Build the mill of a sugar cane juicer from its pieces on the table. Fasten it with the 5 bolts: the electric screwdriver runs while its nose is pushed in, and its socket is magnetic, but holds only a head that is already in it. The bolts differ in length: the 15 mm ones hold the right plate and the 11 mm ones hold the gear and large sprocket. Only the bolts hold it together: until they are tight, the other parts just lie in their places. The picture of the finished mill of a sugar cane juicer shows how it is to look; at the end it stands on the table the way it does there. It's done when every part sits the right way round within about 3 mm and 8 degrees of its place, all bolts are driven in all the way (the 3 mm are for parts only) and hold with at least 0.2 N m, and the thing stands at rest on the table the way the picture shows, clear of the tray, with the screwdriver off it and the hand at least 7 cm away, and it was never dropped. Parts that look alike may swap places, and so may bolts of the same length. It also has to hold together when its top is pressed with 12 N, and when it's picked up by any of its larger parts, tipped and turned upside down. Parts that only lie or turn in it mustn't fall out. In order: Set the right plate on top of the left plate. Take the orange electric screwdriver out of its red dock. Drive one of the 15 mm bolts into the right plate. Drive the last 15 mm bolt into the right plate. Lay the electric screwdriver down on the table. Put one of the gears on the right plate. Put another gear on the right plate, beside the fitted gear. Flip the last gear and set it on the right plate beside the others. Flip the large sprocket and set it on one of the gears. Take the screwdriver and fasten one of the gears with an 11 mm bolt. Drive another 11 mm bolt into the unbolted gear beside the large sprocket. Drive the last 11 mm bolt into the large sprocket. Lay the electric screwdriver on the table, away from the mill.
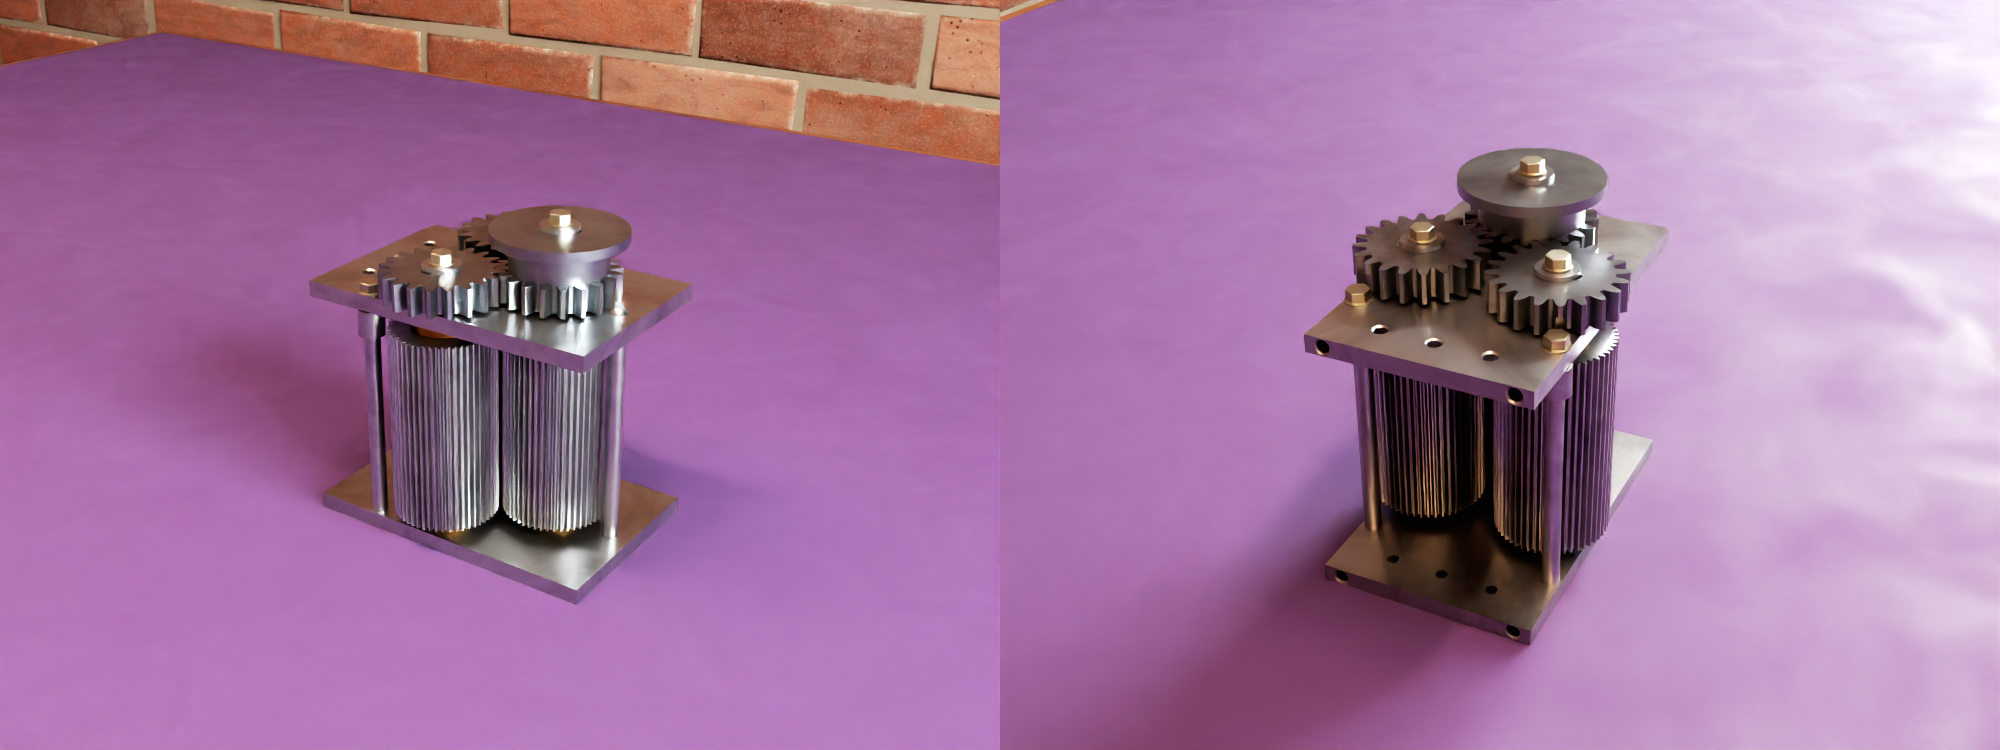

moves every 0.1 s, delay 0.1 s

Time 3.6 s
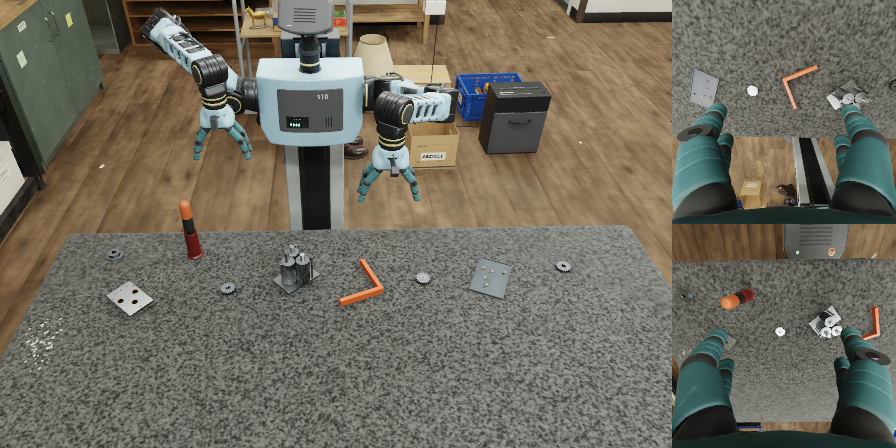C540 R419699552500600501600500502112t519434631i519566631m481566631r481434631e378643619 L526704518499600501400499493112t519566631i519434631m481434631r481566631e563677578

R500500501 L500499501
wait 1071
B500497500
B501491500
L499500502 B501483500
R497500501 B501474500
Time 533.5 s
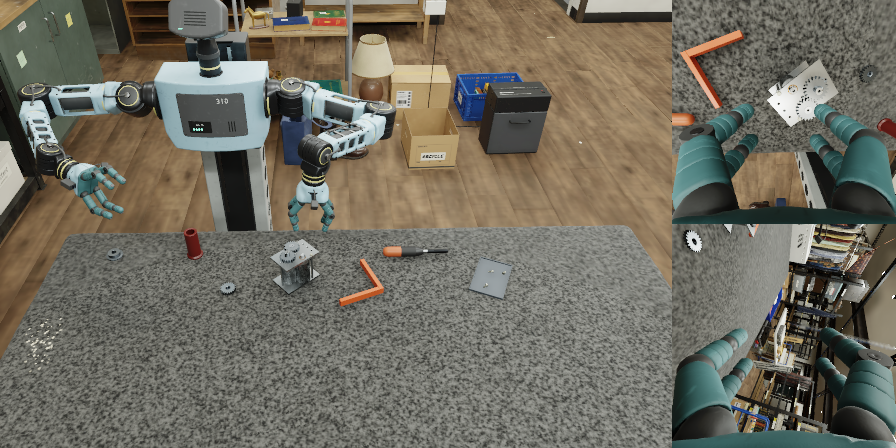C540 R354713521585519450525404507067t519458631i519541631m481541631r481459631e276695620 L477744537490599495401489488061t519538631i519462631m481463631r481538631e525701601

R502489478504513480500t500497500i500505500m500505500r500494500
R501492477505513480500t500493501i500511501m500511501r500489501
R500496478506513481500t500488501i500519502m500519502r500481502
R499500478507513482500t500500501i500504500m500504500r500496500
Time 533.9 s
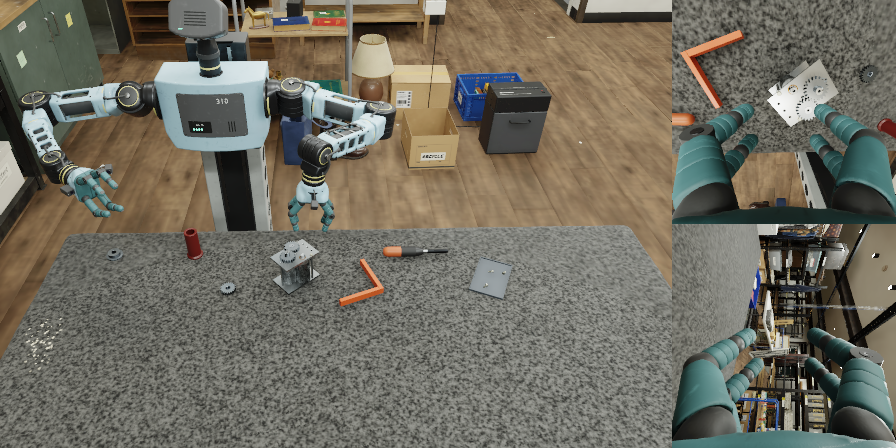C540 R355709513579502439502400501055t519462631i519534631m481534631r481466631e276700617 L477744537490599495401489488061t519538631i519462631m481463631r481538631e525701601

R498506478509514483500t500500501i500503500m500503500r500497500
R498511478511513484500t500501500i500499500m500499500r500501500
R499516480513513484500t500503500i500495500m500495500r500505500
R500519482514512485500t500506499i500490499m500490499r500510499
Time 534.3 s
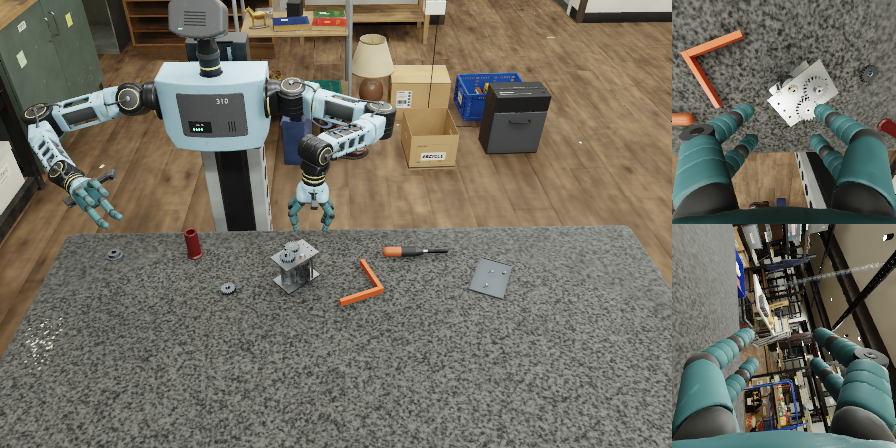C540 R354712505569495428482402490059t519462631i519537631m481537631r481463631e278708613 L477744537490599495401489488061t519538631i519462631m481463631r481538631e525701601

R502523484515512486500t500513498i500480497m500480497r500520497
R505527485516511487500t500518496i500474493m500474493r500526493
R509531486518509487500t500513497i500482495m500482495r500518495
R513535488519508488500t500500501i500500501m500500501r500499500
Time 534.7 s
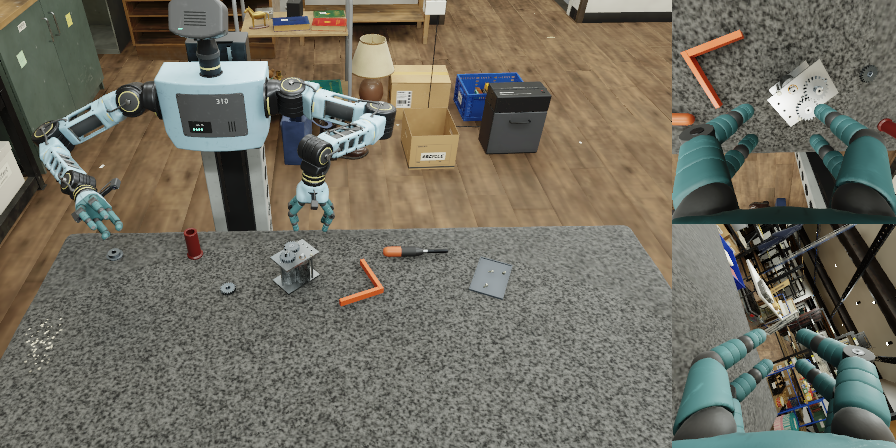C540 R355721500558498419464409477022t519478629i519516627m481516627r481484628e282722610 L477744537490599495401489488061t519538631i519462631m481463631r481538631e525701601

R518538491520506489500t500488502i500518504m500518504r500482504
R522540495520505490500t500486503i500521505m500521505r500479505
R525541498521503490500
R527543502521502490500r500492501
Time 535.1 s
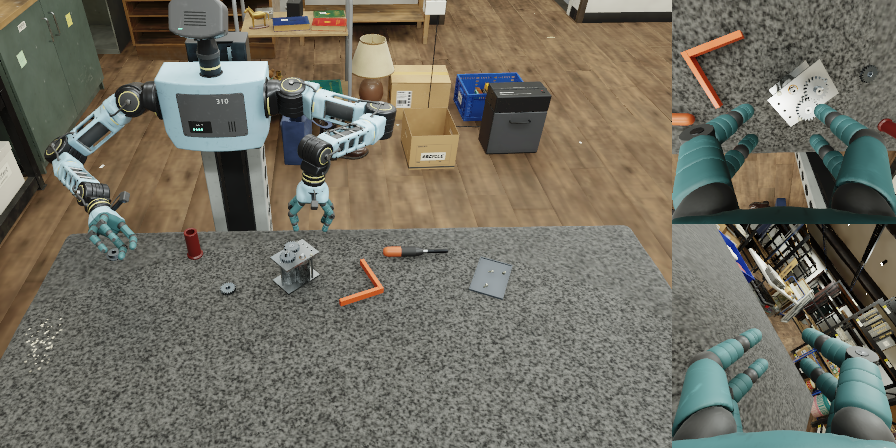C540 R362735497553510416451423460044t519468631i519529630m481529631r481471631e289733607 L477744537490599495401489488061t519538631i519462631m481463631r481538631e525701601

R531543505522500491500t500499500
R535543508522498491500m500502500
R539541512522496492500i500501500
R541539516521495492500
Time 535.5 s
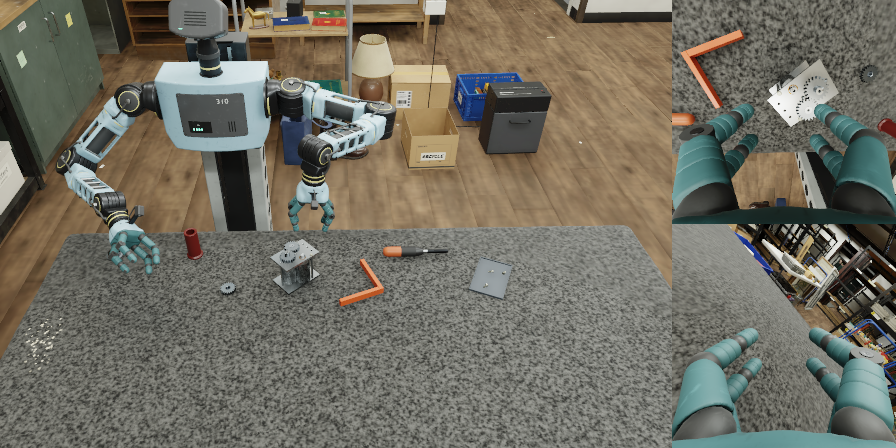C540 R373750499555525420444441442051t519466631i519533631m481533631r481466631e296740603 L477744537490599495401489488061t519538631i519462631m481463631r481538631e525701601

R543537519521494492500
R545535521521492491500
R548533522520490491500
R550530523519489491500
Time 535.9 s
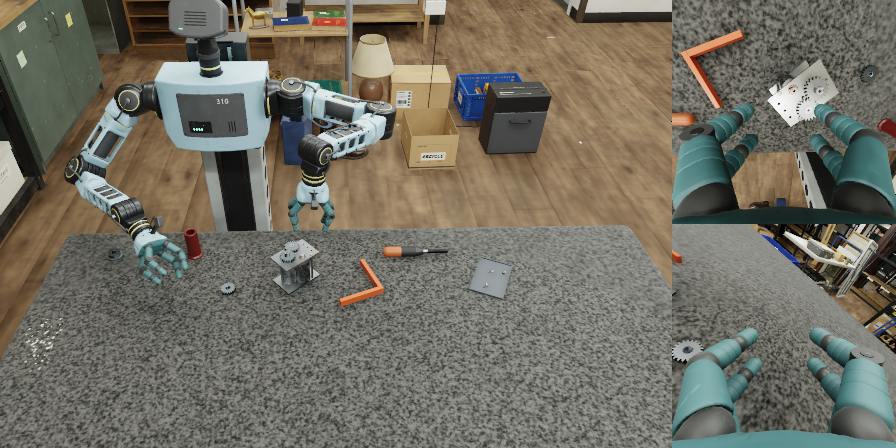C540 R388763506564538433444463426051t519466631i519534631m481534631r481466631e302744600 L477744537490599495401489488061t519538631i519462631m481463631r481538631e525701601

R552527526518488491500
R553525530517488491500
R551525531516488491500
R546525529514488491500
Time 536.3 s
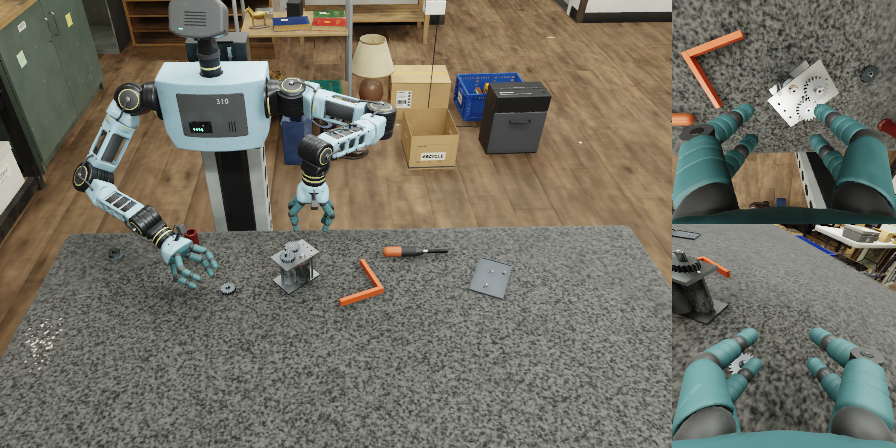C540 R407773516576543451452486413051t519466631i519534631m481534631r481466631e310747595 L477744537490599495401489488061t519538631i519462631m481463631r481538631e525701601

R533526522510490493500
R518527514
R506525507502497498500
R500520504
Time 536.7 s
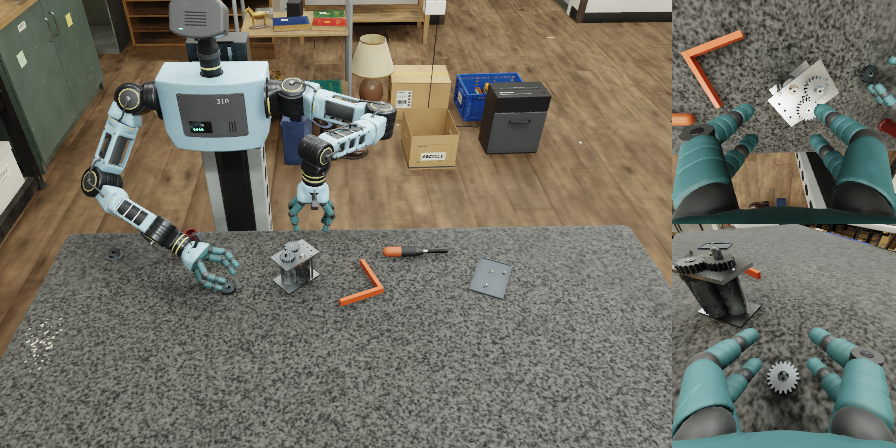C540 R418782523583542464461499408051t519466631i519534631m481534631r481466631e316750593 L477744537490599495401489488061t519538631i519462631m481463631r481538631e525701601

R499512502
hold
hold
R499500501
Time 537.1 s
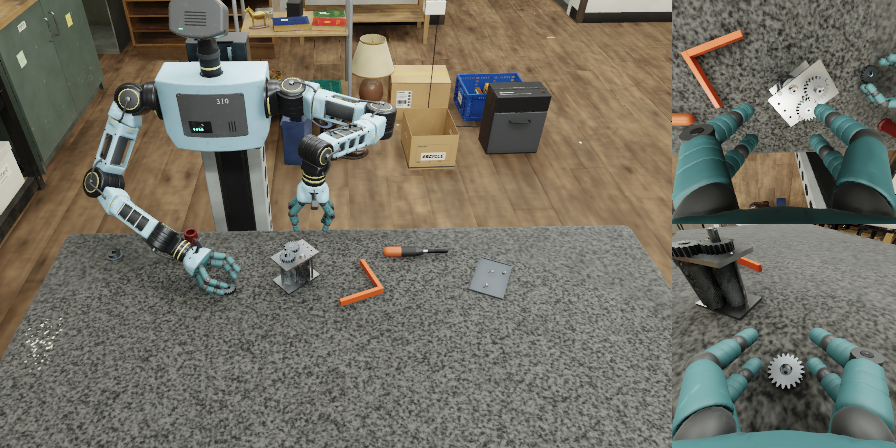C540 R418786524584541465461500408051t519466631i519534631m481534631r481466631e317751594 L477744537490599495401489488061t519538631i519462631m481463631r481538631e525701601

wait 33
R499500500
R499502500
R498504500
R498506501
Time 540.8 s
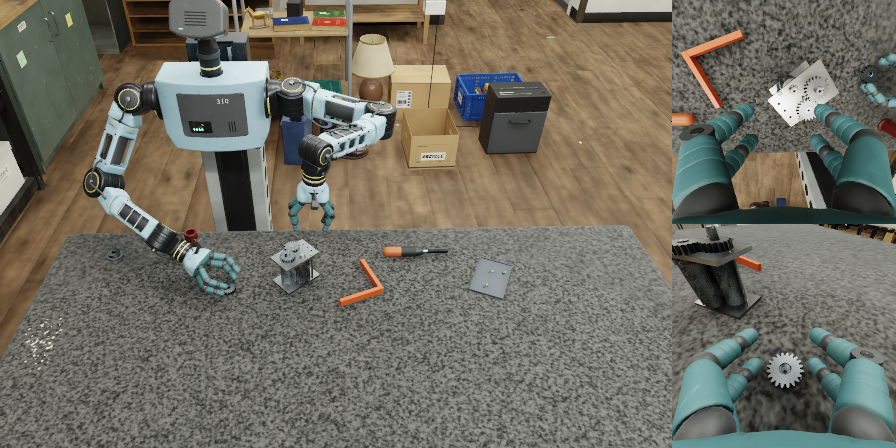C540 R418787524584541464461500408051t519466631i519534631m481534631r481466631e317751594 L477744537490599495401489488061t519538631i519462631m481463631r481538631e525701601

R498507500
R498507500
hold
R498503501
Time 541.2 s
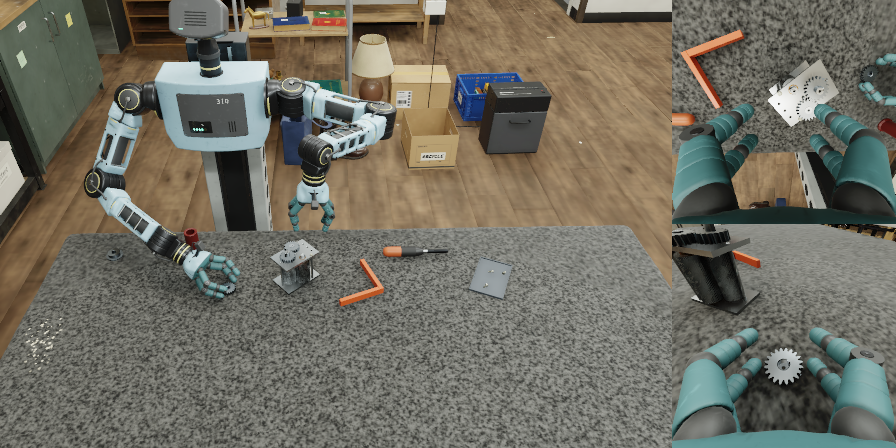C540 R417789523584541464461500408051t519466631i519534631m481534631r481466631e318751594 L477744537490599495401489488061t519538631i519462631m481463631r481538631e525701601

hold
R499500501
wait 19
R500499500
hold
hold
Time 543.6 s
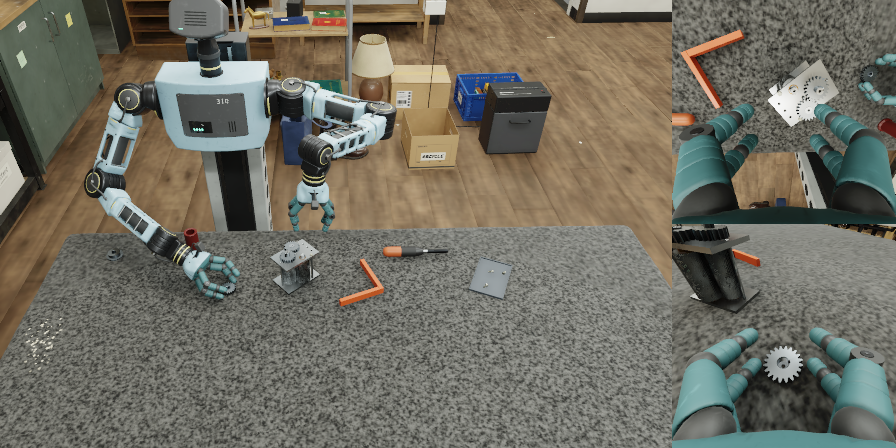C540 R417790523584542464461499408051t519466631i519534631m481534631r481466631e318751594 L477744537490599495401489488061t519538631i519462631m481463631r481538631e525701601

R500500501
Rt500505500i500495500m500495500r500505500
hold
Rt500505500i500495500r500505500
Rt500505500i500495500m500495500r500505500
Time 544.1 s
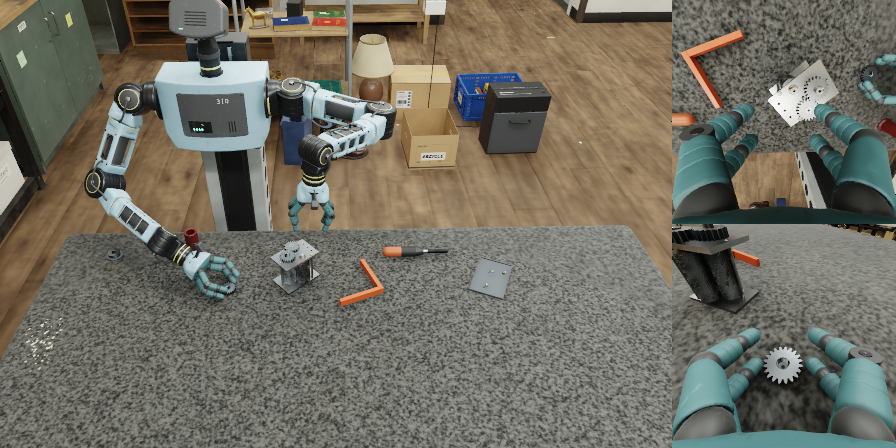C540 R417790523584541464461499408045t519470631i519531631m481532631r481468631e318751594 L477744537490599495401489488061t519538631i519462631m481463631r481538631e525701601

Rt500505500i500495500m500495500r500505500
Rt500505500i500495500m500495500r500501500
R500500501t500505500i500495500m500495500r500499500
Rt500505500i500495500m500499500
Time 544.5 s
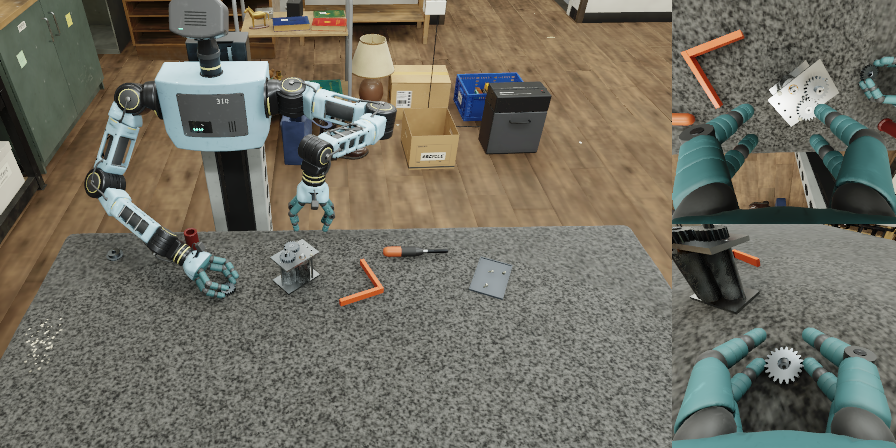C540 R417790523584541464461499408034t519475631i519526631m481529631r481471631e318751594 L477744537490599495401489488061t519538631i519462631m481463631r481538631e525701601

Rt500505500i500495500
Rt500505500i500495500
Rt500505500i500495500
Rt500505500i500495500
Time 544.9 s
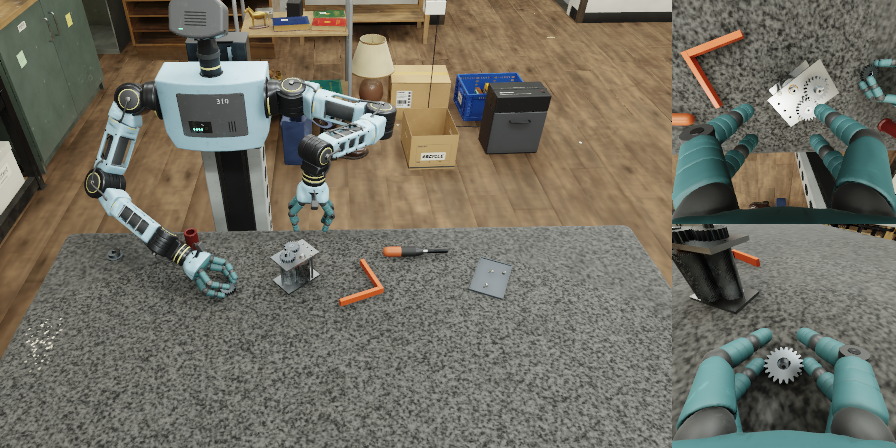C540 R417790523584541464461499408023t519481631i519520631m481529631r481470631e318751594 L477744537490599495401489488061t519538631i519462631m481463631r481538631e525701601

Rt500505500i500495500
Rt500505500i500495500
Rt500505500i500495500
Rt500505500i500495500
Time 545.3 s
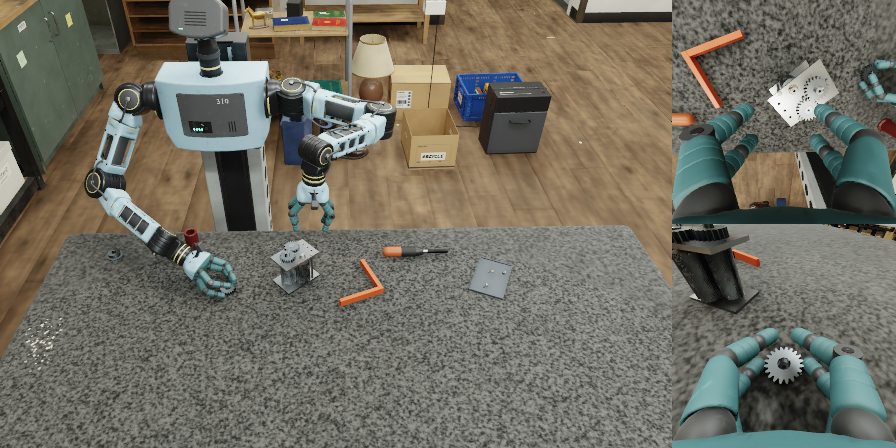C540 R417790523584541464461499408011t519487631i519514631m481529631r481470631e318751594 L477744537490599495401489488061t519538631i519462631m481463631r481538631e525701601

Rt500505500i500495500
Rt500505500i500495500
Rt500504500i500495500
Rt500501499i500498499m500497499r500503499
